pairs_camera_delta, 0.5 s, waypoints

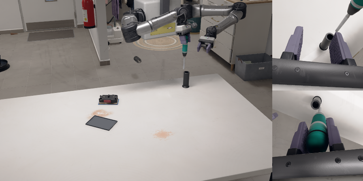R 306 -307 1928, 21 93 28, -69 35 -63, 32. L 433 -268 2013, -44 70 -56, -88 -21 43, 50. Base. Camera 948, -2 -89 -46

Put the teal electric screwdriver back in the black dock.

R: position x=+0 y=-1 z=-1 rotation rx=+0.0 ry=+0.0 rz=+0.0 grip=-32 | L: position x=+0 y=+0 z=-1 rotation rx=+0.1 ry=-0.1 rz=+0.0 | base forward=-7 left=+2 turn_left=+2.1
